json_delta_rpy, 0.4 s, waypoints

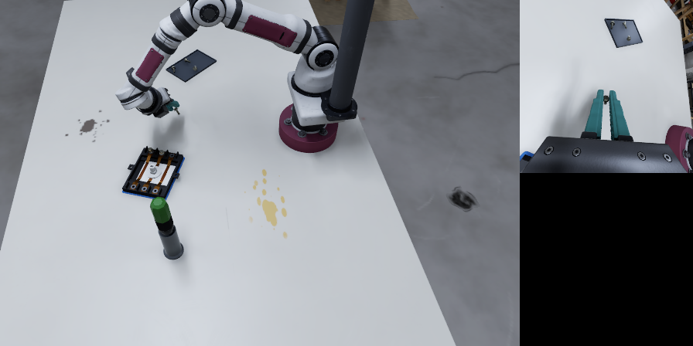R 384 -103 821, -30 -61 -73, -89 -11 45, 10. Camera 275 837 1661, -10 -61 -78, -99 15 1

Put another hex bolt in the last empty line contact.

{"arm": {"position": {"x": 5.4, "y": 92.7, "z": 8.1}, "rotation": {"roll": -19.4, "pitch": -8.8, "yaw": 19.6}, "grip": 0.00}}
